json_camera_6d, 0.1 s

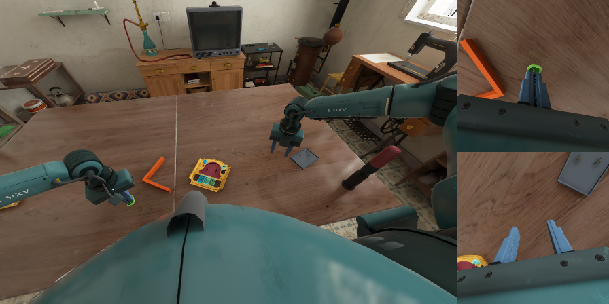R 214 -2 638, 0 64 77, 93 28 -23, 48. L -353 163 533, -1 63 78, -83 43 -36, 2. Base. Camera 580, 0 -63 -77
{"right": {"position": [0.214, -0.002, 0.638], "rotation": [0.357, -0.719, 0.596, 0.934, 0.277, -0.226], "gripper": 0.048}, "left": {"position": [-0.353, 0.163, 0.533], "rotation": [0.563, 0.644, -0.518, -0.826, 0.434, -0.359], "gripper": 0.002}, "base": [0.000, 0.000, 0.000]}

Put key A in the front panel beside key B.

{"right": {"position": [0.214, -0.002, 0.638], "rotation": [0.357, -0.719, 0.596, 0.934, 0.277, -0.226], "gripper": 0.048}, "left": {"position": [-0.303, 0.152, 0.541], "rotation": [0.435, 0.701, -0.565, -0.900, 0.335, -0.278], "gripper": 0.000}, "base": [0.000, 0.000, 0.000]}
